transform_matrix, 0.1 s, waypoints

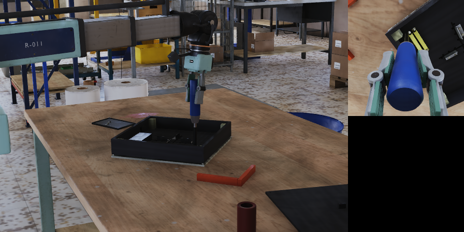R 727 158 202, -15 -5 -99, -24 97 -1, 31. Base. Camera 16 -1396 583, 37 90 -25, 92 -39 -2
matrix: -0.959 -0.241 -0.151 0.727 -0.236 0.971 -0.047 0.158 0.158 -0.009 -0.987 0.202; gripper: 0.031
base: 0.000 0.000 0.000

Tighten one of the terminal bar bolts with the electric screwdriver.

matrix: -0.959 -0.241 -0.151 0.727 -0.237 0.971 -0.044 0.159 0.157 -0.007 -0.988 0.204; gripper: 0.022
